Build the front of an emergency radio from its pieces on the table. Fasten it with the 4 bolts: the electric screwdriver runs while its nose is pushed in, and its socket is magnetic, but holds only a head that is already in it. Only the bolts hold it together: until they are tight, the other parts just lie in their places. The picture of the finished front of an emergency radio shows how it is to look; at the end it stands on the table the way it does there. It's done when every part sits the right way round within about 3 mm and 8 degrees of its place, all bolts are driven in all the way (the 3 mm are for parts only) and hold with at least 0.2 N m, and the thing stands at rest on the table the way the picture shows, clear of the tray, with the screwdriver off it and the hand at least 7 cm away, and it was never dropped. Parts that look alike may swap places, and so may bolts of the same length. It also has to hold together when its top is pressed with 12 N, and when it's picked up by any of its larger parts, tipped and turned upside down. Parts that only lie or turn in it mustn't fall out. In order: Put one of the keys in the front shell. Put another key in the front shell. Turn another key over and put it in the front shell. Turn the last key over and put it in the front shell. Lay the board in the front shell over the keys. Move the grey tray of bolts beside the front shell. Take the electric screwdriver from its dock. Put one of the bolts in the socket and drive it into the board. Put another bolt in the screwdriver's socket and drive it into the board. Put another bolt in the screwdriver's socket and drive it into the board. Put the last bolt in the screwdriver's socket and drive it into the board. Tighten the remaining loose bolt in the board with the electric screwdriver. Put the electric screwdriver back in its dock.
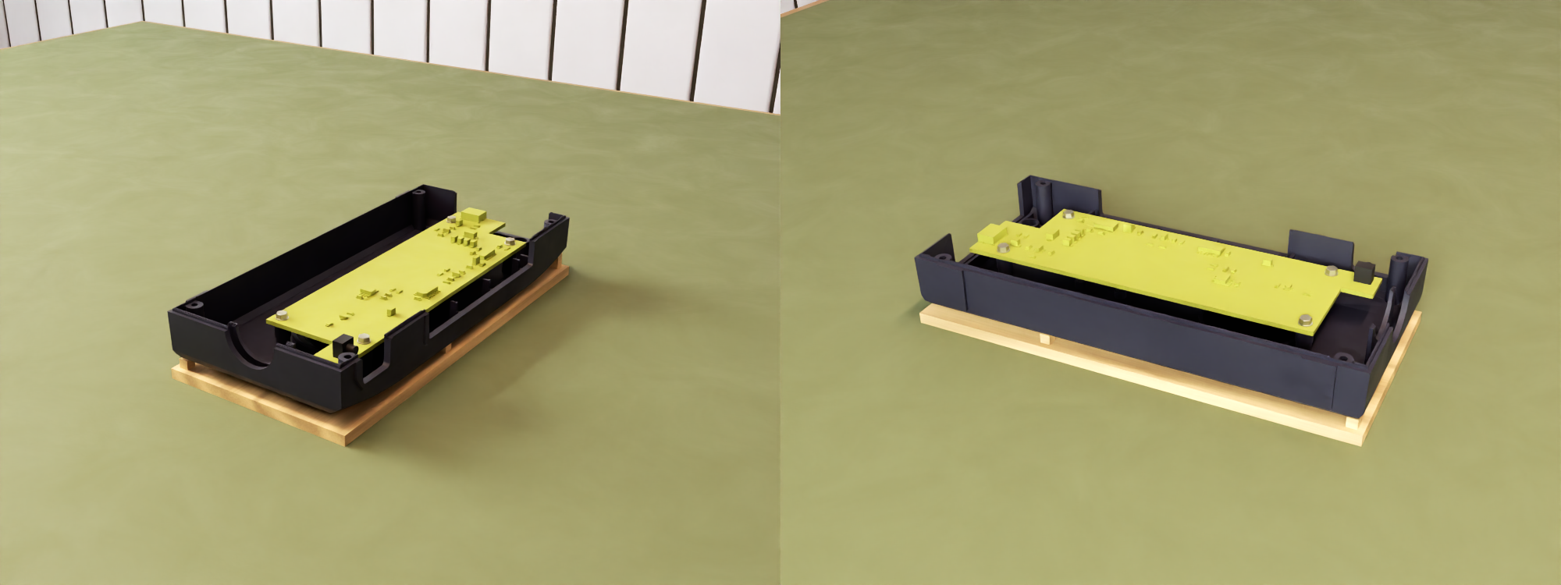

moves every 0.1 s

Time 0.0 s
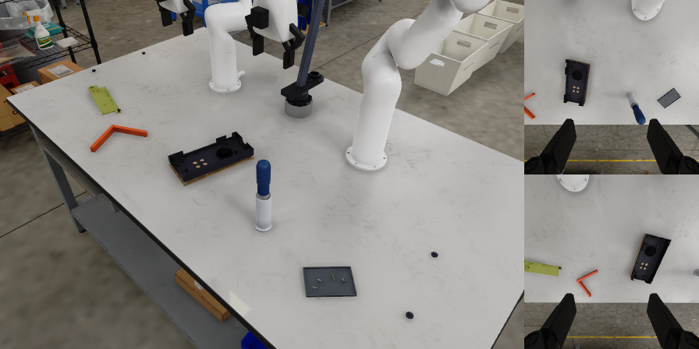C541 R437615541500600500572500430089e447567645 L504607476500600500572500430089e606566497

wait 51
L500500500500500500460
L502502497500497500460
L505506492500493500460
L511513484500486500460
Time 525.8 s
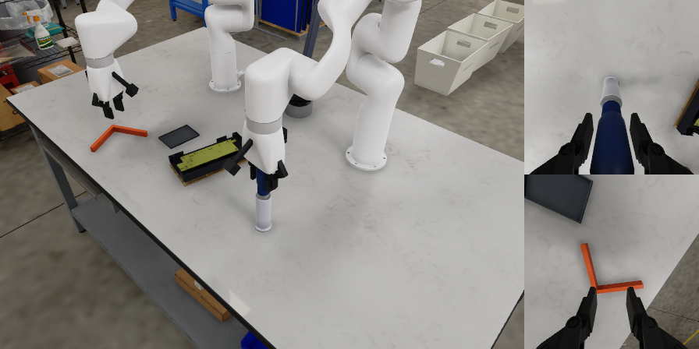C541 R383672523500600500459500409040e454567589 L499661432500600502434499575050e574561496

L500477500
L500472500
L500466500
L500461499
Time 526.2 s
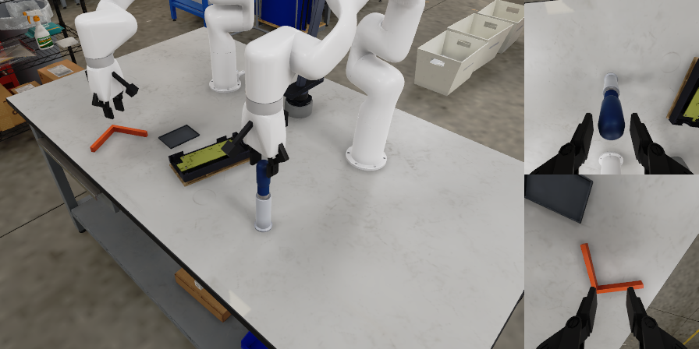C541 R383672523500600500459500409040e454567589 L499651432500600501434499575050e578561498

L500466499
L500476500
L500488501
hold
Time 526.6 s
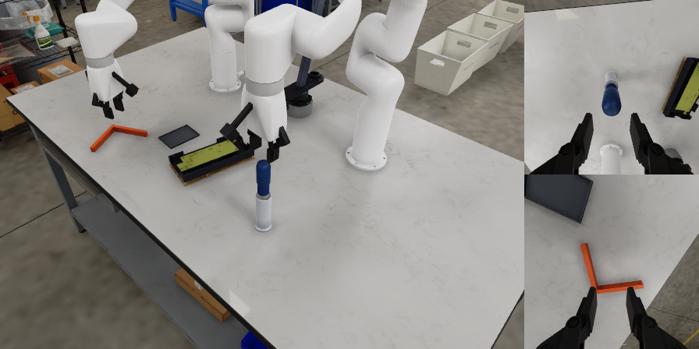C541 R383672523500600500459500409040e454567589 L499640432500600501434499575050e580561500

L500500500
hold
hold
hold
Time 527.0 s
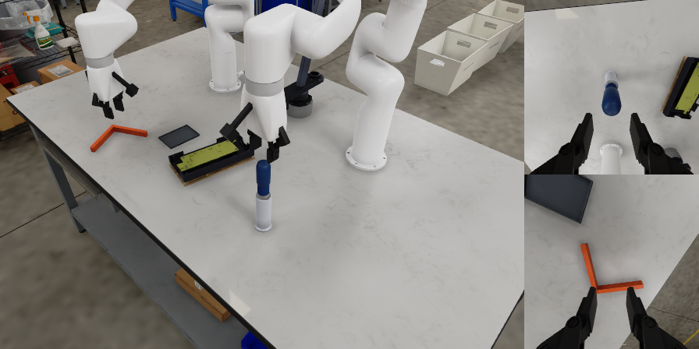C541 R383672523500600500459500409040e454567589 L499640432500600502434499575050e579561500

hold
hold
hold
hold
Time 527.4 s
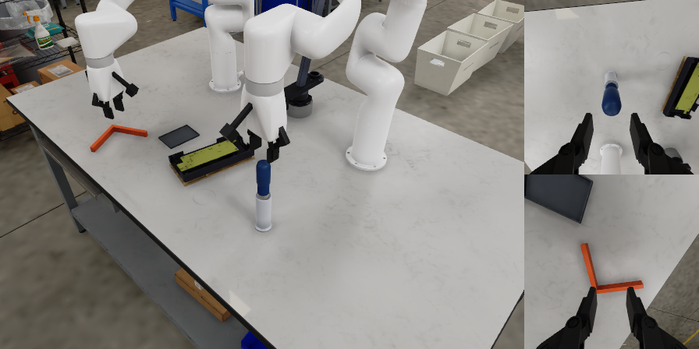C541 R383672523500600500459500409040e454567589 L499640432500600502434499575050e579561499

done
